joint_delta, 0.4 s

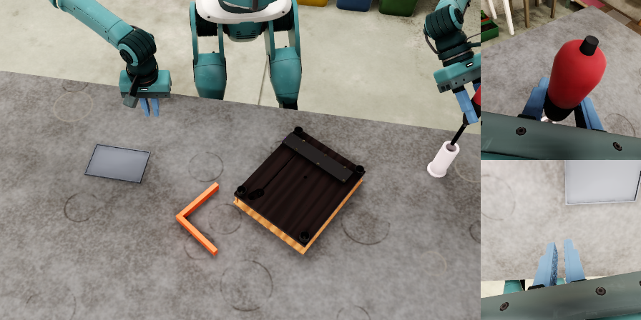R joints 126 58 -125 112 -75 80 52, 419 -281 892, 1 -1 -100, -9 -100 1, 11. L joints 87 70 -74 104 -137 69 59, 590 432 1009, 79 32 -53, 37 -93 -1, 34. Torso joints 276. Base. Camera 1181 -144 1830, -54 6 -84, 10 100 0

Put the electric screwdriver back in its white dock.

R500501500501499500500500 L469509492506475473523476 B500500500
